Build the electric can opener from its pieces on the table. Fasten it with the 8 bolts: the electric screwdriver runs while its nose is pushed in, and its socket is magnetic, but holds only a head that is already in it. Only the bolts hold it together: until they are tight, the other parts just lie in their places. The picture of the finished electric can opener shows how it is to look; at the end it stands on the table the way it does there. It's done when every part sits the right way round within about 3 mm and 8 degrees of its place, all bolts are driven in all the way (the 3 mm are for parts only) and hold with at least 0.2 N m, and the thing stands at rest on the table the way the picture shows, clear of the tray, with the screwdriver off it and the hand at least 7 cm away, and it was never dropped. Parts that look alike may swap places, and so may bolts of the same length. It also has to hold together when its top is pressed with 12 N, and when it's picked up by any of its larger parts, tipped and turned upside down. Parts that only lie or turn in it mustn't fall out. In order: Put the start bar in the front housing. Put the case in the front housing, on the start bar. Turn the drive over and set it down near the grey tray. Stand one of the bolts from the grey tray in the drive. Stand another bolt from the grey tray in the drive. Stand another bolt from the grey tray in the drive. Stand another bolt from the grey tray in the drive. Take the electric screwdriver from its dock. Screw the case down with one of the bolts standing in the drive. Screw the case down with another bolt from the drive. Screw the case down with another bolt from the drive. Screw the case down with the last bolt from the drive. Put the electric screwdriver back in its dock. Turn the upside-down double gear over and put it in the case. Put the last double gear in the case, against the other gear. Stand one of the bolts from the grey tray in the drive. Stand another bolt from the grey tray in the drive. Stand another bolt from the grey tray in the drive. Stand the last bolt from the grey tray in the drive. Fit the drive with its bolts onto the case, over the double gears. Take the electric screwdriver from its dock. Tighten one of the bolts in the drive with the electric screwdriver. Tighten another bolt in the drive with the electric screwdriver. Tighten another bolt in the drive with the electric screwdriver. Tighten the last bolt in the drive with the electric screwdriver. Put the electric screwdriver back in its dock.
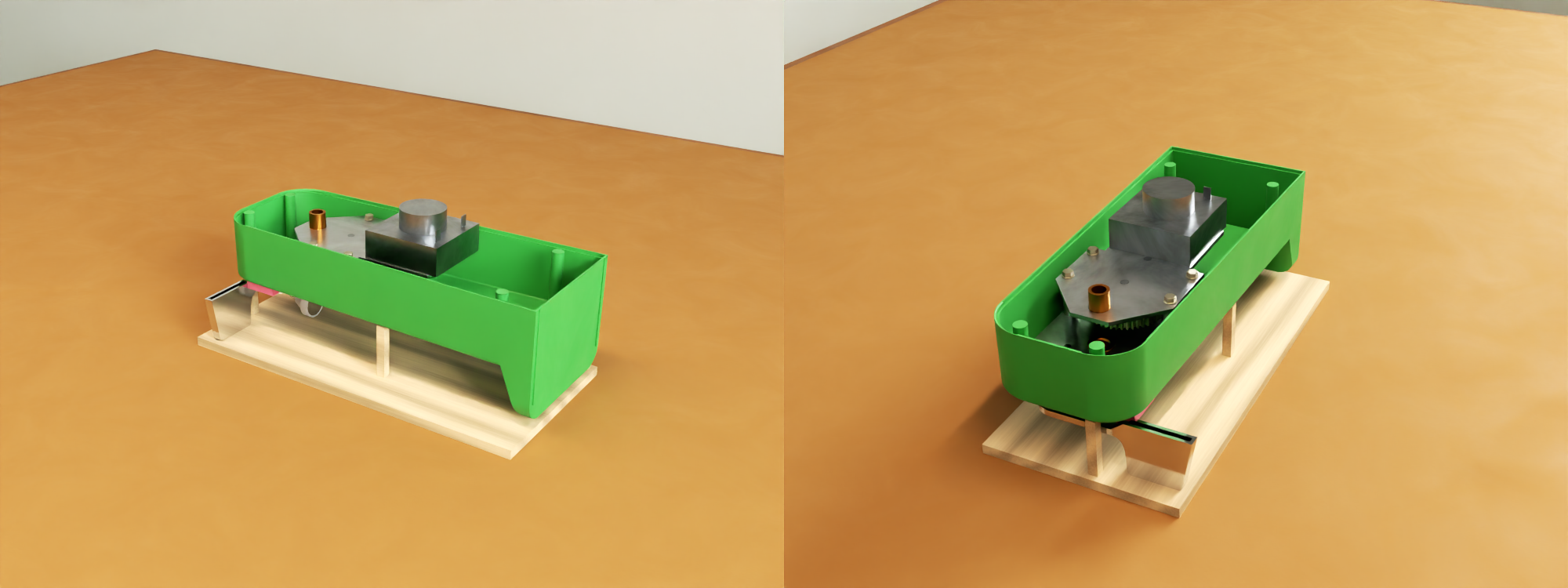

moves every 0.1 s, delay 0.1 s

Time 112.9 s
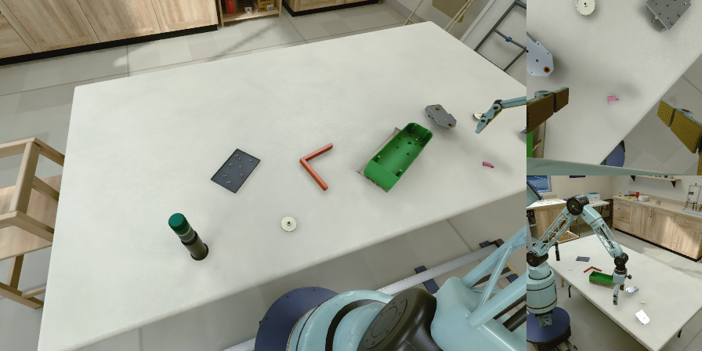C557 R692646372500600500574500433176e632476317 E502557

hold
hold
hold
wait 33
B497506500
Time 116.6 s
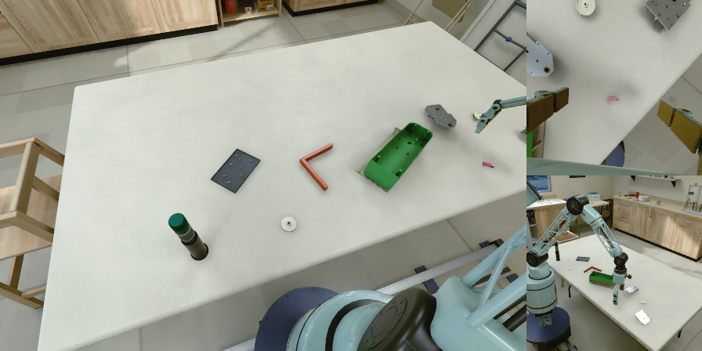C557 R691646373500600500574500433176e632476317 E502557

B493518499
B488532498
B486538498
R500500499 B488532499
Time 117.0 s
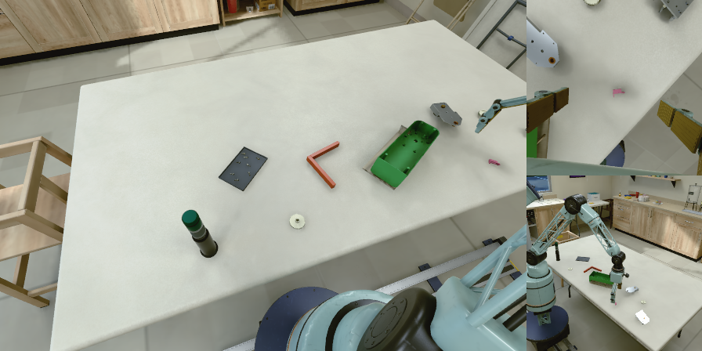C557 R691646373500600500574500433176e632476317 E502557

B493516500
hold
hold
hold
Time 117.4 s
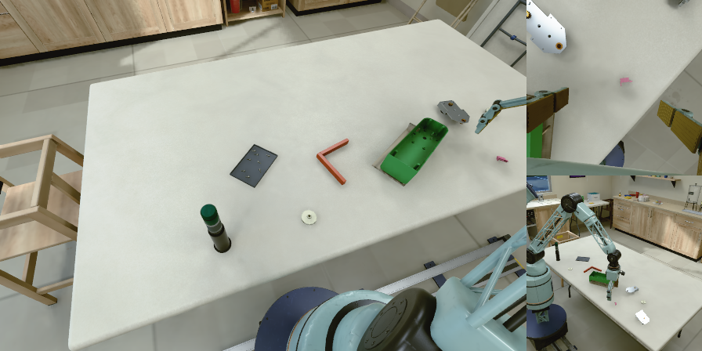C557 R691646372501600500574500433176e632476317 E502557

hold
hold
hold
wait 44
R501501501500499499460
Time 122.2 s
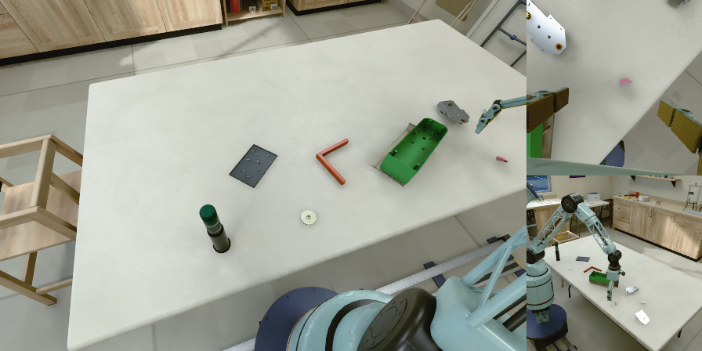C557 R692646373500600500574500433176e632476317 E502557

R505502503502498496460
R509502506504495492460
R512502508507492487460
R515502512511490483460
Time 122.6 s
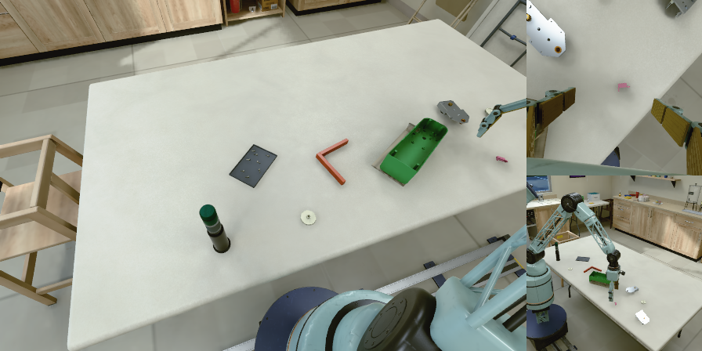C557 R695647375510599505578496438142e630474316 E502557

R515502512514489482460
R515501511517491482460
R513502510519496484460
R511503507520498487460
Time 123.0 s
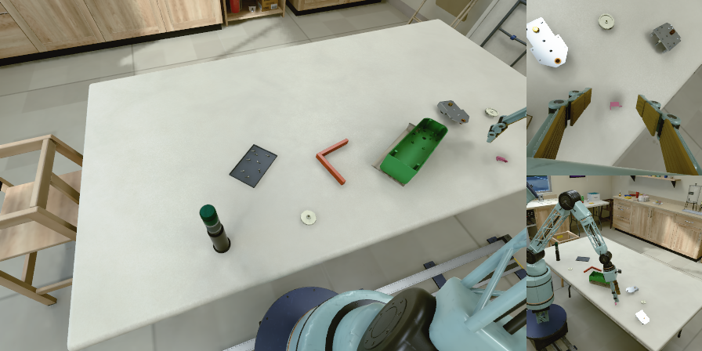C557 R701648380531591528583489446084e628471313 E502557

R509504503519497488460
R505504497519495488460
R499505493519492489460
R494505489519491491469
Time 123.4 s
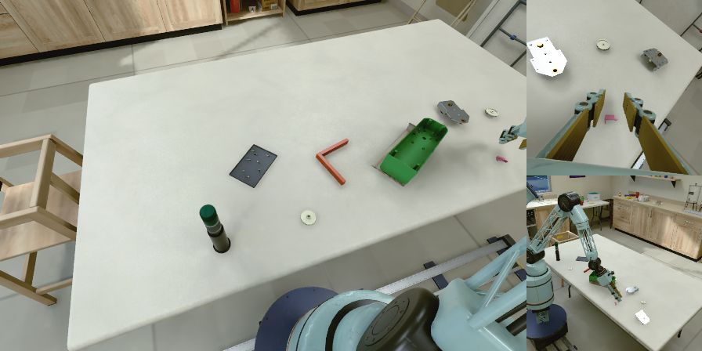C557 R703649379541575552585489448027e636474310 E502557

R490507488519491494500
R489508488519493497500
R489508488518494499500
R489509489515495500500
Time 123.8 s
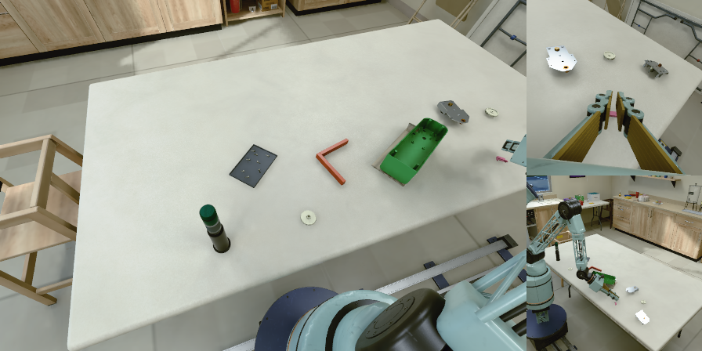C557 R699652374540558571589495454010e652485307 E502557

R492510490511497501500
R495512493507498501500
R498513497503499501500
R500512500501499501500
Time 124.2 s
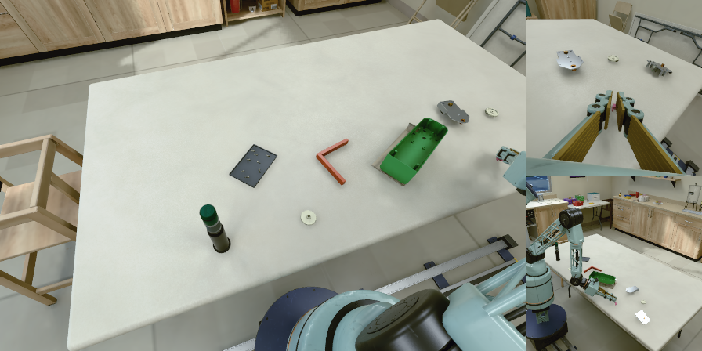C557 R696656372538551577590500456010e662494306 E502557

R500506501500499501500
hold
hold
hold
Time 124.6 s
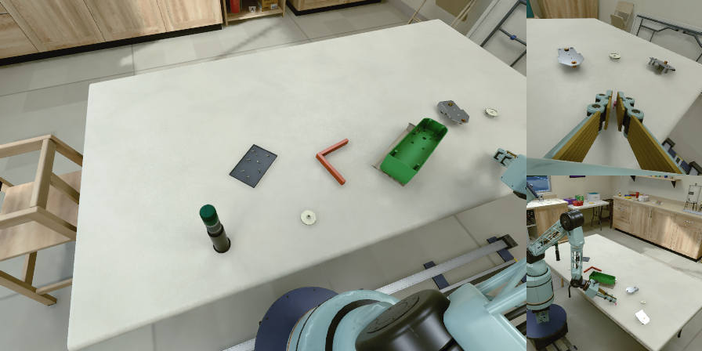C557 R696658372537551578590501457010e664496307 E502557

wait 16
R501501500
R501504499
R501506499
R500506500
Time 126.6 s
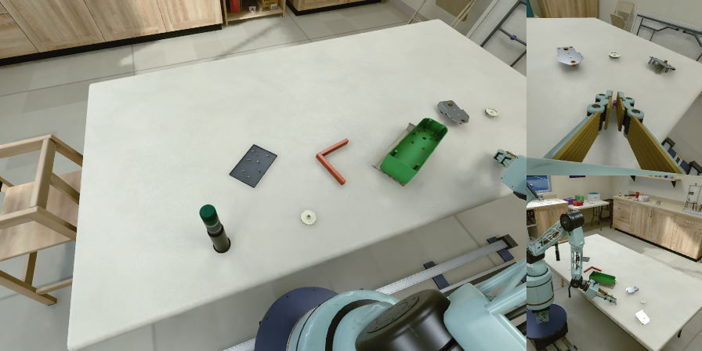C557 R697659371537551578590501457010e665497307 E502557

R500505500
hold
hold
hold
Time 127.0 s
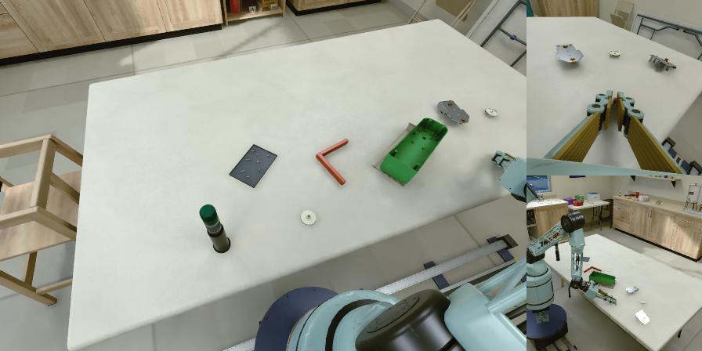C557 R697660371537551578590501457010e666498307 E502557

R500500500500500500490
hold
hold
hold
hold
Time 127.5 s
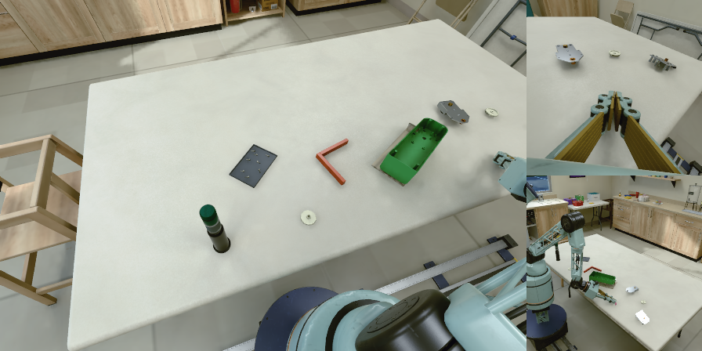C557 R697660371537551578590501457001e666498307 E502557

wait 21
R500498500
R500492501500500499500
R500487501498499498500
R500489501490495496500
R499493501482491494500
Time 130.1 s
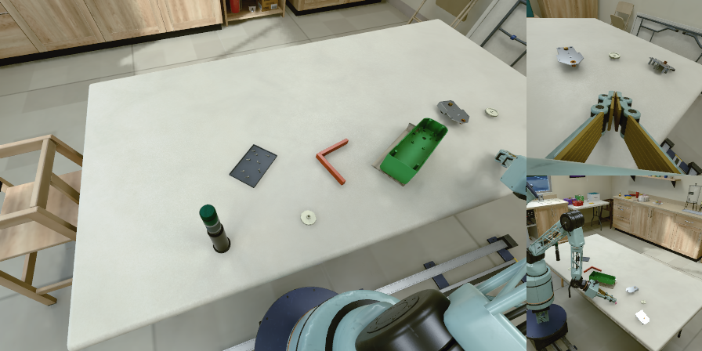C557 R697657372537552577591498458001e661493306 E502557

R499495501475488492500
R499496501472487492500
R500496501471486492500
R500495501470486492500
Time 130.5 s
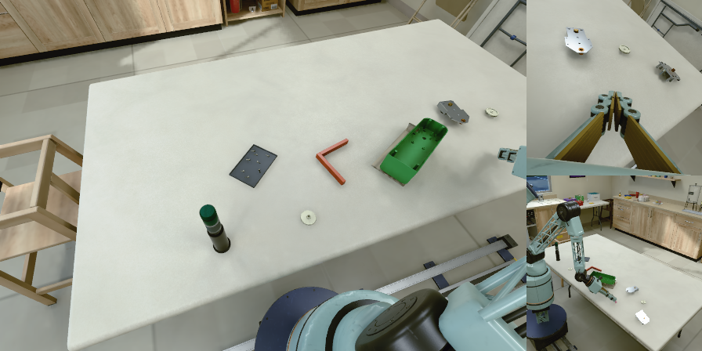C557 R696655373531570564595477479001e646479305 E502557

R500495502470486493500
R499496503470486494500
R500496503470487494500
R500496503470487495500
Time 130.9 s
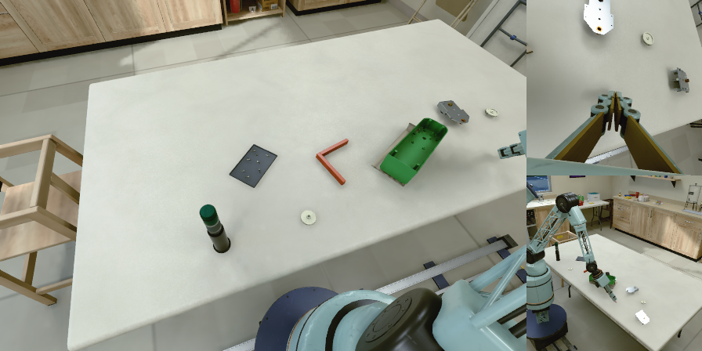C557 R696655373527588539593466512001e633472310 E502557

R500495503470487496500
R502493504470488498500
R501497504470488498500
R501500504470489498500
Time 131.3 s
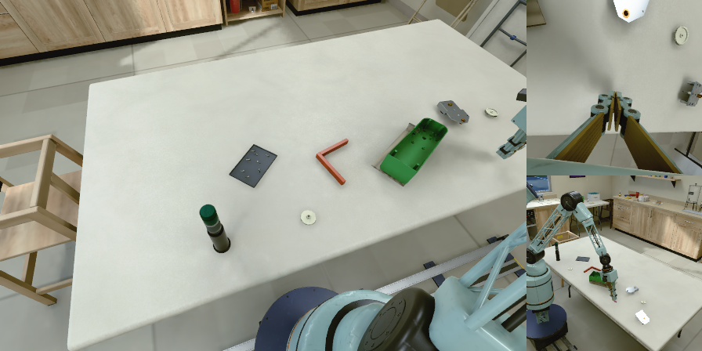C557 R696653374527596506587473542001e626476322 E502557

R500501503471490499500
R500502503474492500500
R500506502479495501500
R499510501485497501500
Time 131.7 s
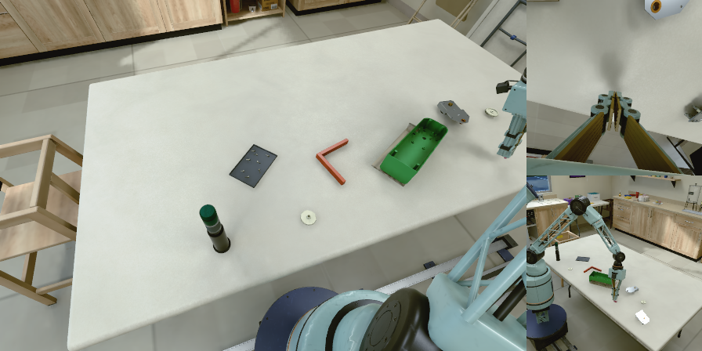C557 R696654375527593475580493560001e626487337 E502557

R499512501492498500500
R500511501
hold
hold
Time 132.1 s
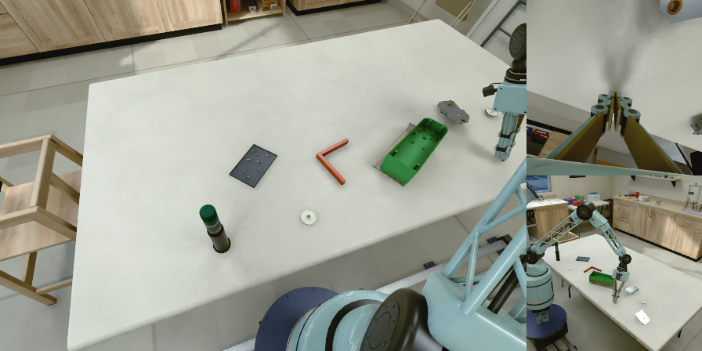C557 R696658375527590465579500562001e627492343 E502557

hold
hold
hold
hold
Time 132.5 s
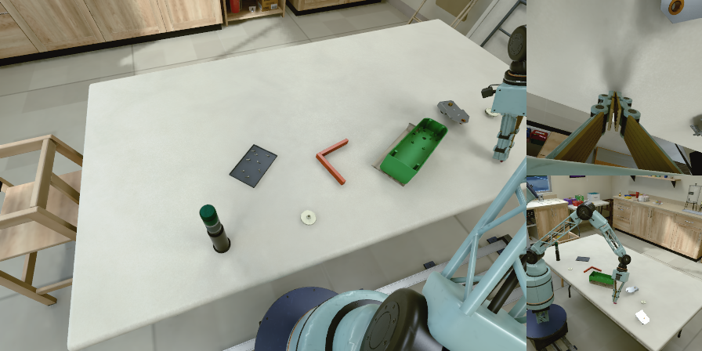C557 R696658375527590466579499562001e627492342 E502557

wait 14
R500502500
R500504500
hold
hold
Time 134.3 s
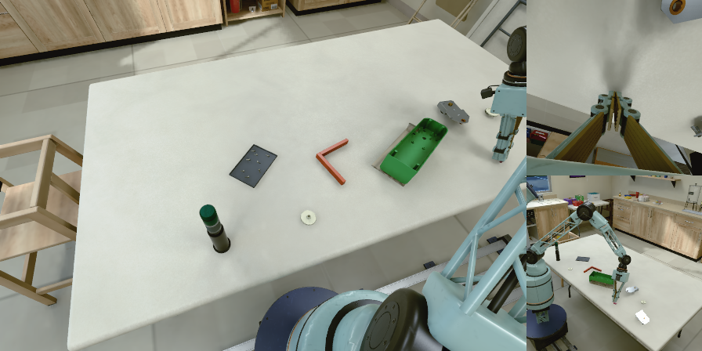C557 R696659375527590466579500562001e627493343 E502557

hold
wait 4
R500500500500500500514
R500500500500500500504
hold
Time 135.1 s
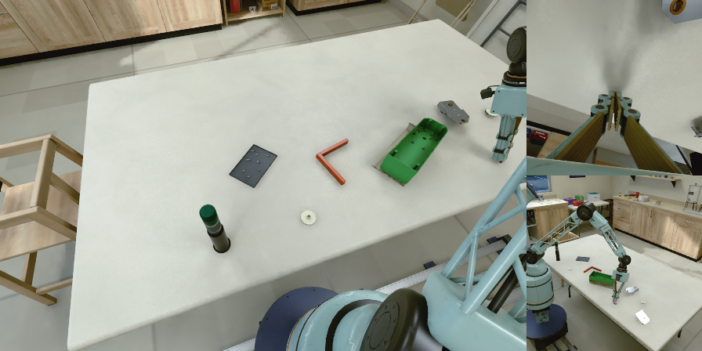C557 R696659375527590466579499562011e627493343 E502557

hold
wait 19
R500497500501500501500
R500494500503500503500
R500493499507500506500
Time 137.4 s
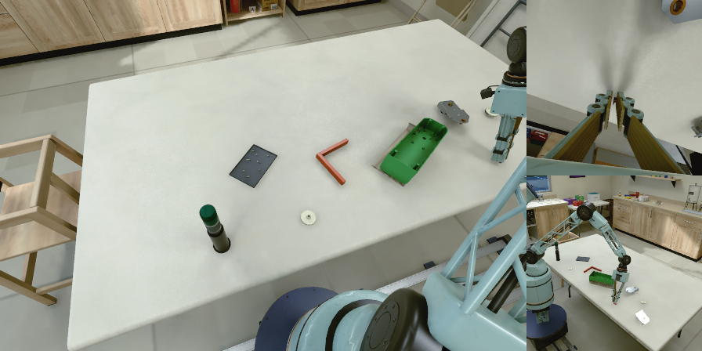C557 R696659375527590467579500562010e627491341 E502557

R500494499510500508500
R500494499513500511500
R501494499514500512500
R502494499514500512500
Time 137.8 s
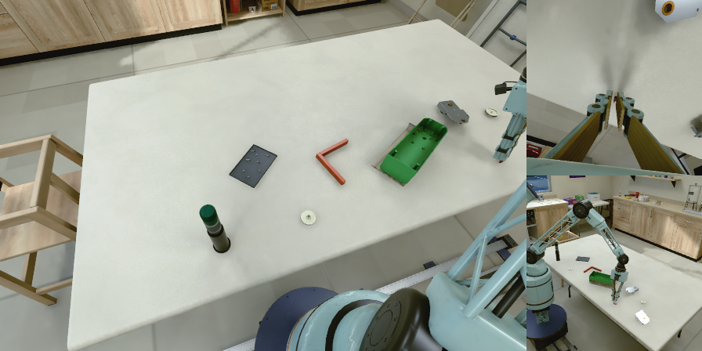C557 R696656375516597479578500562010e631485331 E502557

R501496499514500511500
R501498499512500510500
R502499499510500508500
R501502500506500505500
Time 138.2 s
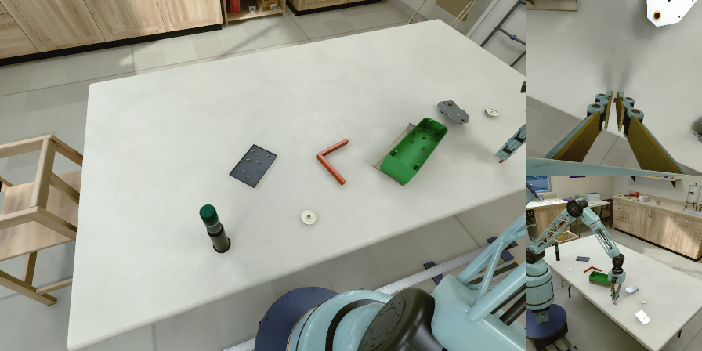C557 R696655374503600496578500562010e637482322 E502557

R501504500504500503500
hold
hold
R500500500
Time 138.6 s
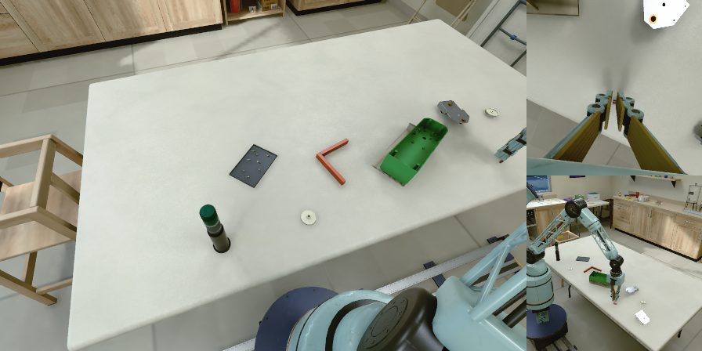C557 R697656374500600500578500562010e638483321 E502557

hold
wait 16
R500501500
R500502500
R500504500
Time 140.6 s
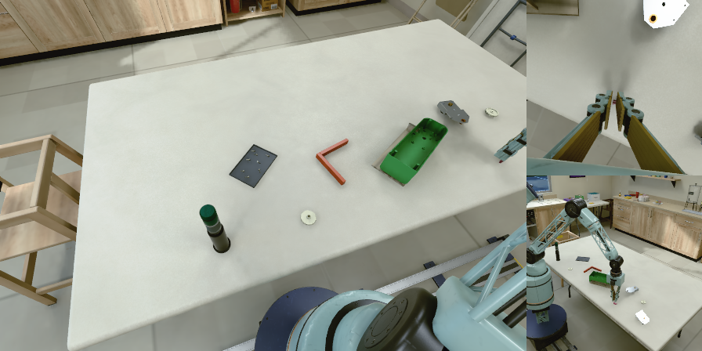C557 R697656374500600500578500562010e639483321 E502557

R500504500
R500503500500500500490
hold
hold
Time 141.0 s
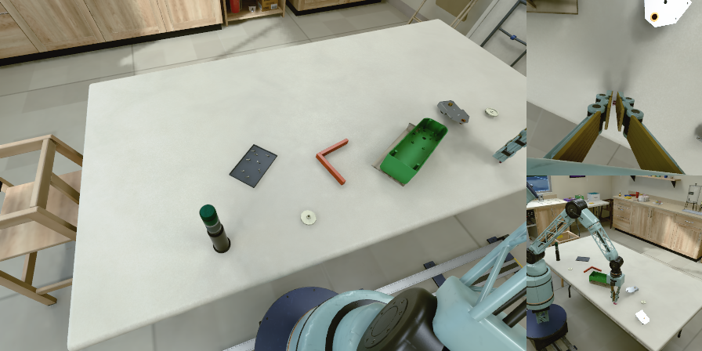C557 R697657374500600500578500562001e639484321 E502557

hold
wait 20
R500496500
R500490500501500499500
R499479500501496497500
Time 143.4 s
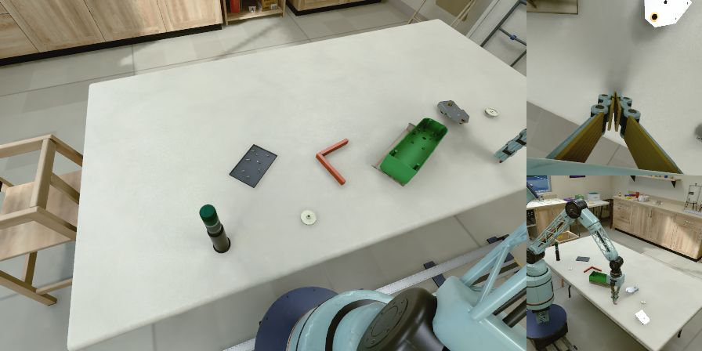C557 R697656374500600500578500562001e638482320 E502557

R497468501500491495500
R494464501498485492500
R493465501495479489500
R491471503493474488500
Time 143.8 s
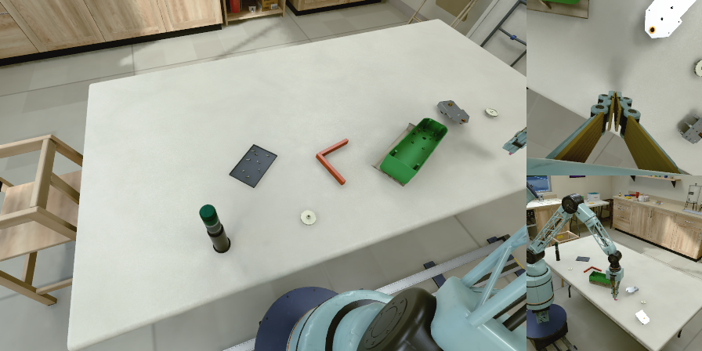C557 R695644375508600501567493574001e627473316 E502557

R489474505492473488500
R487479505491472489500
R486482505491472490500
R485486505491472491500
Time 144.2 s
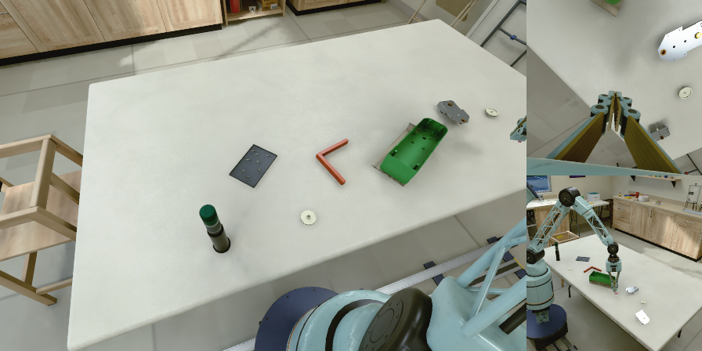C557 R690634376525597498532494594001e615466316 E502557

R484488505491473491500
R483491505491473491500
R482492506491473492500
R482493505491473493500
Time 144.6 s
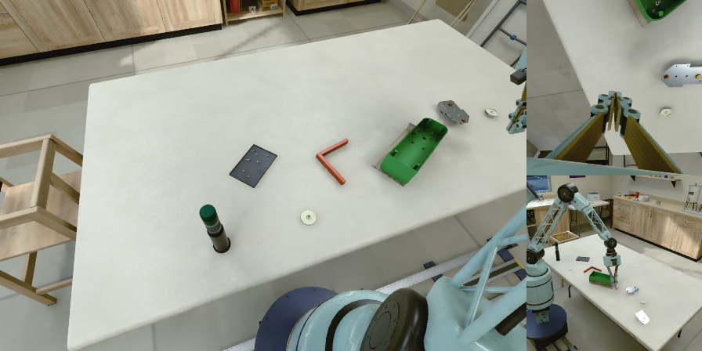C557 R684629378537593498498503600001e607462316 E502557

R483493505490473493500
R482494505491472494500
R482496505490473494500
R482498505490473494500
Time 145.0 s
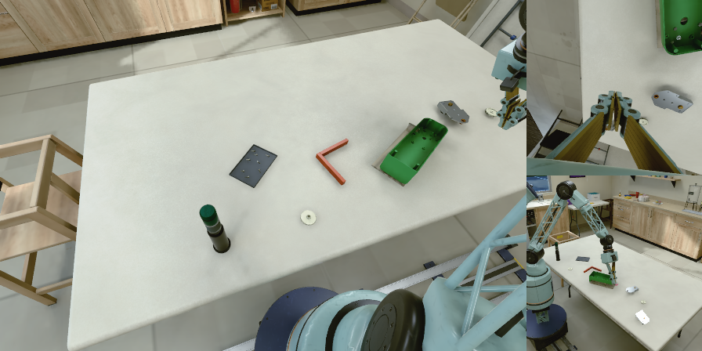C557 R676626380547588503456520587001e597459315 E502557

R481499507490472494500
R480499506491472495500
R480499505491472495500
R480501505491472495500
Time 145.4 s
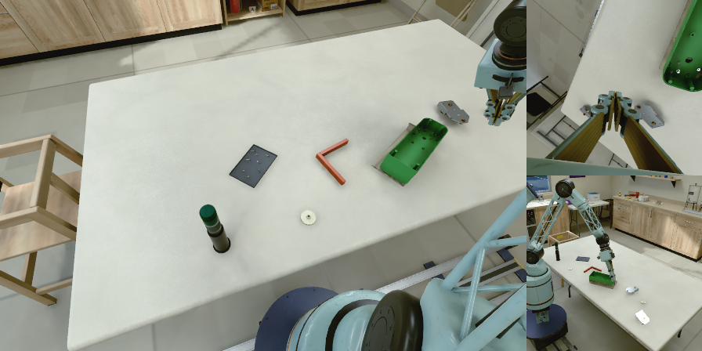C557 R669626382552585510431535564001e593457314 E502557

R480502506491472495500
R479503506491472496500
R478503507491472496500
R477504507491472496500
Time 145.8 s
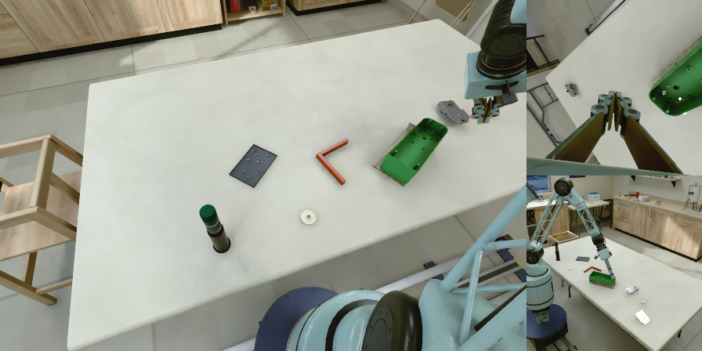C557 R659627385553582521415549522001e588455313 E502557

R477505507491472496500
R476505508491472496500
R475506508491472496500
R474507508491473496500
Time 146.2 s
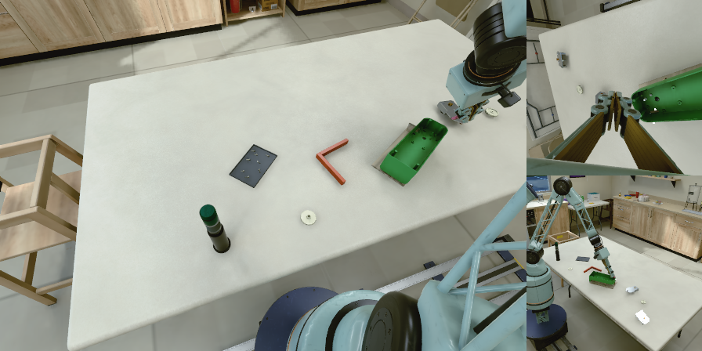C557 R649629388549582530419555481001e585454312 E502557

R475508507492474496500
R476508507493478497500
R478508506495482499500
R482507505496488500500
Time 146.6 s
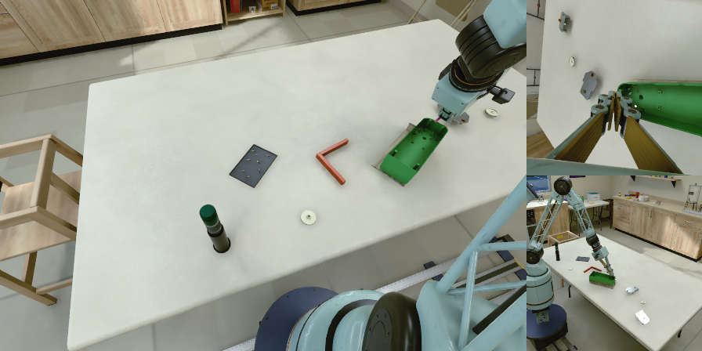C557 R639632390543583537435556449001e583455314 E502557

R487506504498494501500
R492504504
R497502502500499501500
hold
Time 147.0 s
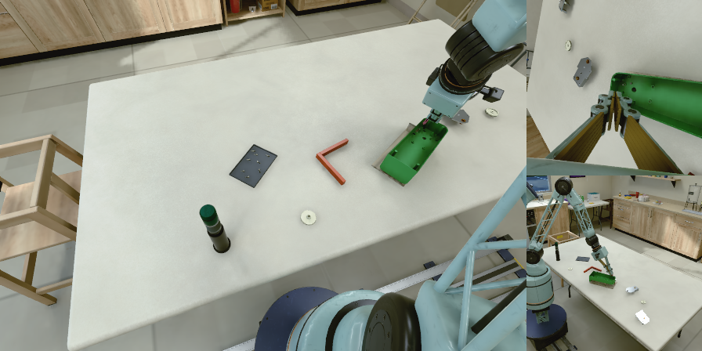C557 R635634392540584538439555442001e583455315 E502557

hold
R500499500
hold
hold
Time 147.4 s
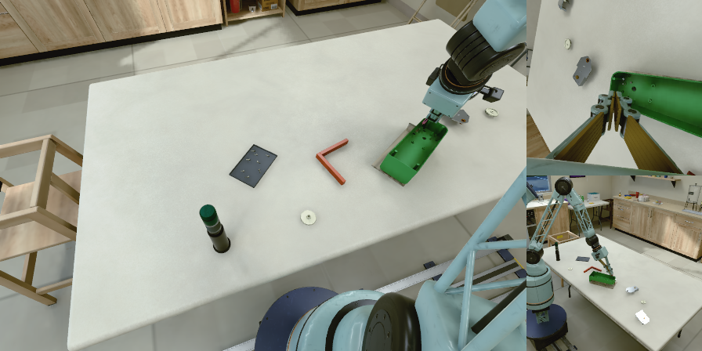C557 R634634392539584538439554442001e583455315 E502557

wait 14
R500503501
R500509502
R501514503500500499500
R501515503
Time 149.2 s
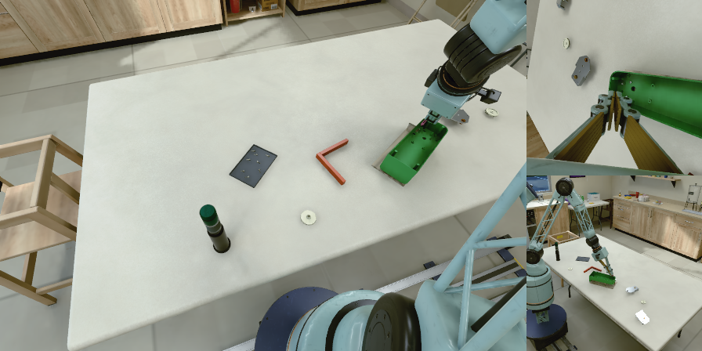C557 R635637393539584538440554442001e584457318 E502557

R500515503
R501515503499500500500
R501513502
R501509501
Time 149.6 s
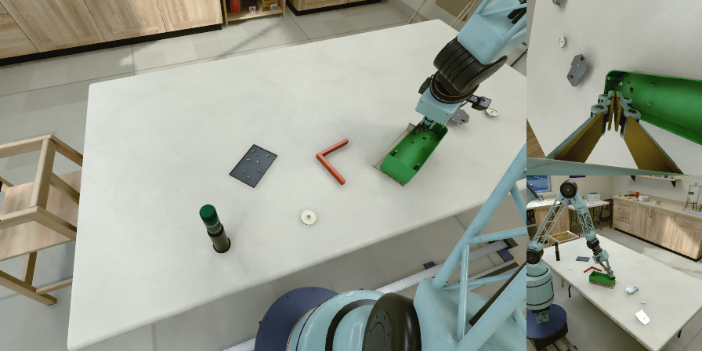C557 R635643394540584537440554441001e586461324 E502557

R500504500
R500501500
hold
hold
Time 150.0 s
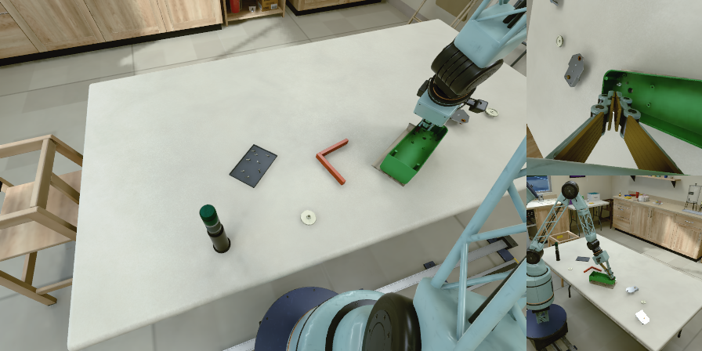C557 R635644394540584537440554441001e587462325 E502557

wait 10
R500501500
R500502500
R500502500
hold
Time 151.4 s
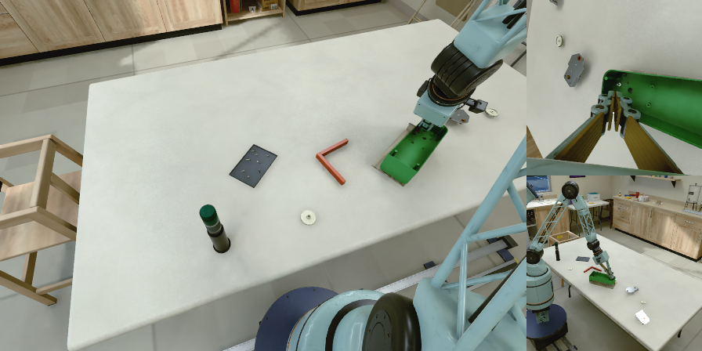C557 R635645394540584537440554441001e587462326 E502557

R500501499
R500502500
hold
hold
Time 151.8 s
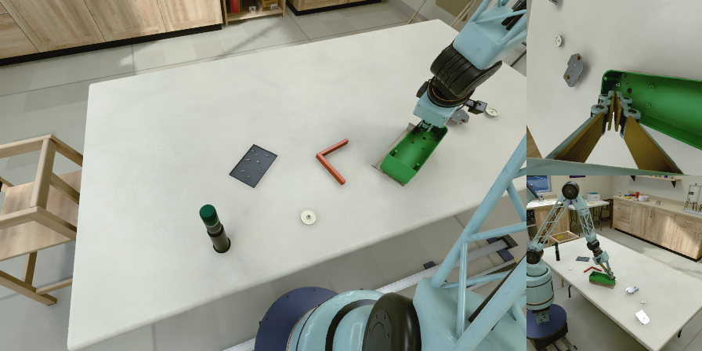C557 R635645394540584537440554441001e587462326 E502557

hold
R501501500
hold
R500501500
hold
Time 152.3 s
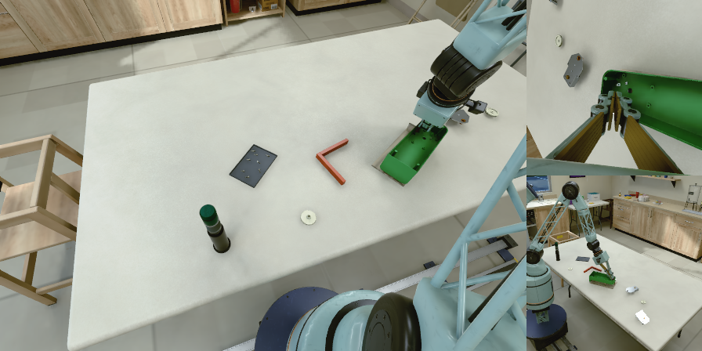C557 R635645394539584537440554441001e587462326 E502557

hold
hold
hold
R501502500
R501503500
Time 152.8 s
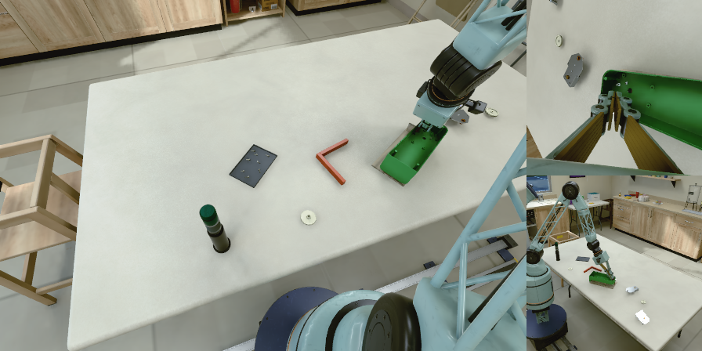C557 R635645394540584537440554442001e587462326 E502557

hold
hold
hold
hold
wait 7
